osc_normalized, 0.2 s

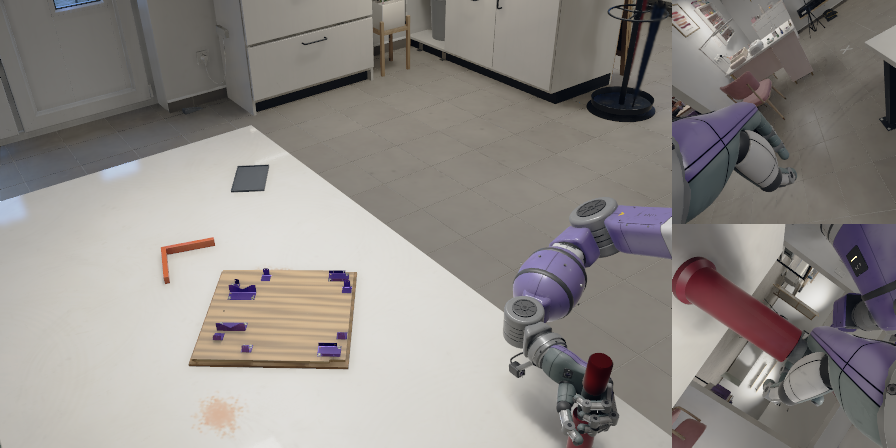R 399 -190 140, 74 67 -6, -67 74 -5, 0, tips 32 40 121, 21 44 108, 5 43 96, -10 33 79. L 470 331 319, 0 0 -100, -97 -25 0, 5, tips 15 -32 124, 15 -62 125, 7 -44 74, -10 -41 66. Base. Camera 1042 229 983, -42 -73 -55, -85 53 -6

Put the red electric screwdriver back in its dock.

[0.001, -0.004, 0.004, 0.000, 0.000, 0.000, -0.79, -0.037, -0.095, -0.007, -0.005, 0.143, 0.003, -0.001, 0.189, 0.043, -0.012, 0.294, 0.089, 0.000, 0.000, 0.000, 0.000, 0.000, 0.000, 0.89, 0.000, 0.000, 0.000, 0.000, 0.000, 0.000, 0.000, 0.000, 0.000, 0.000, 0.000, 0.000, 0.000, 0.000, 0.000]
